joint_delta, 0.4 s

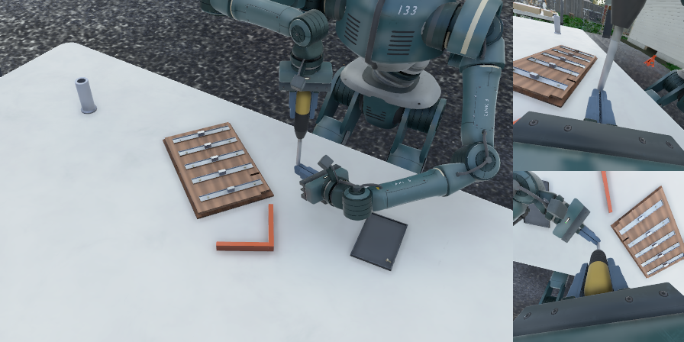R joints 103 23 -88 99 -76 95 47, 419 -46 1000, -1 0 -100, 50 -86 0, 33. L joints 47 22 -60 73 -56 74 -88, 424 -35 829, -40 -88 -27, -91 41 0, 1. Torso joints 332. Base. Camera 1266 364 1692, -62 -39 -68, -54 84 1

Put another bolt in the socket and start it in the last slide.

R501501501500501500500468 L500500500500500500500515 B500500500
